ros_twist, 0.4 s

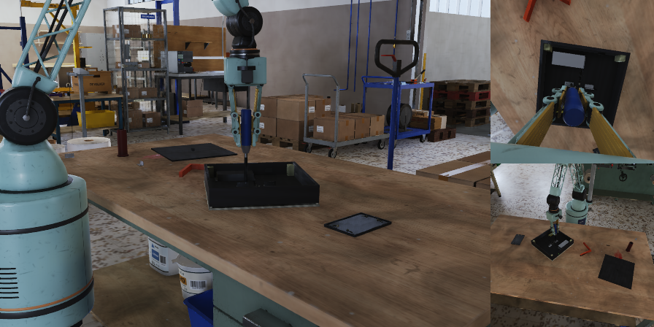R 366 -502 171, 1 -1 -100, 28 -96 2, 31. Base. Camera -1076 -732 419, 96 15 -22, 16 -99 0

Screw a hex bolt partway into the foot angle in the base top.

twist: {linear: {x: 0.000, y: 0.000, z: -0.009}, angular: {x: 0.00, y: 0.00, z: 0.00}}
gripper: {position: 0.000}
cmd_vel: {linear: {x: 0.000, y: 0.000}, angular: {z: 0.000}}
